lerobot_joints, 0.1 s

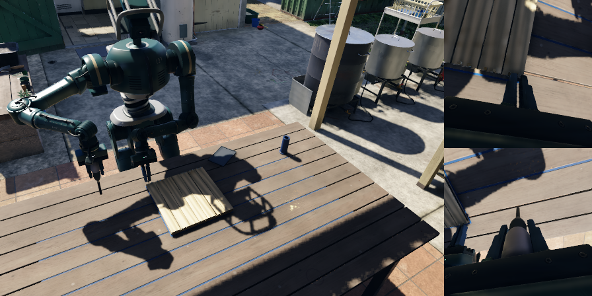R joints 52 75 -57 117 80 -91 43, 379 -349 195, 1 0 -100, -6 -100 0, 34. L joints 25 -5 -75 91 -6 -89 73, 356 -132 44, 52 -10 -85, -7 -99 8, 6. Torso joints 439. Base. Camera 1442 -494 1104, -64 46 -61, 54 84 6
{"right_j1.pos": 51.9, "right_j2.pos": 74.7, "right_j3.pos": -57.0, "right_j4.pos": 117.2, "right_j5.pos": 79.6, "right_j6.pos": -90.7, "right_j7.pos": 43.3, "right_grip.pos": 31, "left_j1.pos": 24.8, "left_j2.pos": -5.4, "left_j3.pos": -74.9, "left_j4.pos": 90.8, "left_j5.pos": -6.0, "left_j6.pos": -88.7, "left_j7.pos": 73.5, "left_grip.pos": 5, "t1.pos": 439.4, "forward.pos": 0.0, "left.pos": 0.0, "turn_left.pos": 0.0}

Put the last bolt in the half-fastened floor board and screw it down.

{"right_j1.pos": 52.0, "right_j2.pos": 74.8, "right_j3.pos": -56.9, "right_j4.pos": 117.3, "right_j5.pos": 79.7, "right_j6.pos": -90.7, "right_j7.pos": 43.4, "right_grip.pos": 22, "left_j1.pos": 24.5, "left_j2.pos": -5.4, "left_j3.pos": -75.1, "left_j4.pos": 90.4, "left_j5.pos": -6.2, "left_j6.pos": -88.3, "left_j7.pos": 73.7, "left_grip.pos": 0, "t1.pos": 439.5, "forward.pos": 0.0, "left.pos": 0.2, "turn_left.pos": 0.0}
